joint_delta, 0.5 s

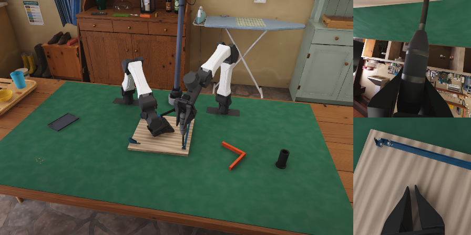R joints 35 35 91 52 60 95, 330 40 30, -26 43 -86, 86 51 -1, 12. L joints 27 -1 112 9 96 3, 474 110 177, 82 -29 -50, 33 94 0, 35. Camera 1441 267 916, -80 -15 -58, -18 98 0

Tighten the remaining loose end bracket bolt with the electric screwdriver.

R500497504495500502501 L497548398604482490490
